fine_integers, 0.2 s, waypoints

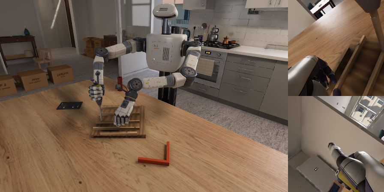R 744 -67 235, 19 96 22, 94 -25 24, 0, tips 68 94 79, 22 46 86, 5 43 83, -11 41 79, -29 46 76. L 730 12 44, 0 0 -100, -100 9 0, 3, tips 17 -34 107, 18 -60 108, 7 -43 74, -10 -40 66, -22 -39 59. Base. Camera 1347 425 564, -82 -38 -43, -43 90 1
74359,-6735,23490,-10781,-11378,-16649,0,6801,9360,7947,2156,4641,8608,485,4288,8263,-1108,4051,7939,-2871,4569,7583,72978,1175,4421,21239,-23146,77,297,1707,-3381,10699,1799,-6035,10810,654,-4319,7394,-993,-4029,6613,-2162,-3885,5916,0,0,0

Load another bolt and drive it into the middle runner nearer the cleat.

74357,-6737,23201,-10740,-11294,-16653,0,6524,9470,8084,2158,4463,8134,491,4274,7740,-1123,4148,7433,-2876,4519,7396,73027,1171,4368,21235,-23143,69,336,1699,-3374,10699,1784,-6074,10799,647,-4351,7352,-994,-4035,6625,-2156,-3889,5891,-1,-1,0
